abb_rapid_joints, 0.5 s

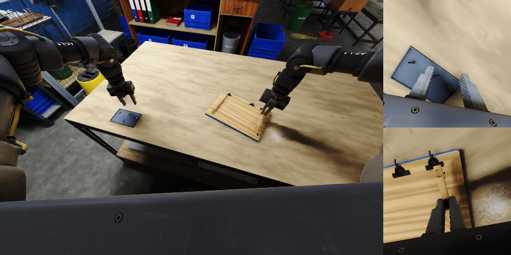R joints 101 48 -118 92 -70 6 -9, 535 -408 57, 0 0 -100, -61 -79 0, 9. L joints 100 25 -125 67 -65 20 -40, 634 314 64, -1 0 -100, 10 -99 0, 46. Torso joints 657. Base. Camera 120 -3 579, 54 -3 -84, -5 -100 0
T_ROB_R: MoveAbsJ [100.6,47.7,-117.8,91.8,-70.0,6.3,-8.7], vmax, fine, tool0;
T_ROB_R: g_MoveTo 9.3;
T_ROB_L: MoveAbsJ [100.1,24.7,-124.9,67.0,-64.9,20.4,-40.1], vmax, fine, tool0;
T_ROB_L: g_MoveTo 46.3;
Set_torso [657.0];
Set_base [0.0,0.0,0.0];

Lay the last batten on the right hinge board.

T_ROB_R: MoveAbsJ [97.6,48.5,-117.9,93.0,-67.6,3.7,-8.2], vmax, fine, tool0;
T_ROB_R: g_MoveTo 0.0;
T_ROB_L: MoveAbsJ [100.1,24.8,-124.8,67.1,-64.9,20.3,-40.0], vmax, fine, tool0;
